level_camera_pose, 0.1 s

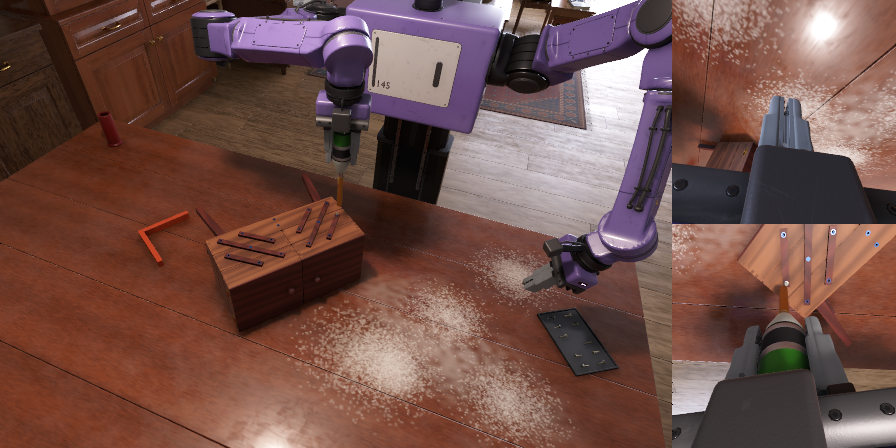R 24 468 689, 0 100 0, -99 0 12, 37. L 421 668 538, -37 90 21, -12 17 -98, 2. Base. Camera 785, 2 69 73, 100 -3 0
R506617422500600500401500512037 L605667384463590521488517402002 B500500500

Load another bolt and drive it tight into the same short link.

R510612420500600500401500512027 L590660390447579529477520405000
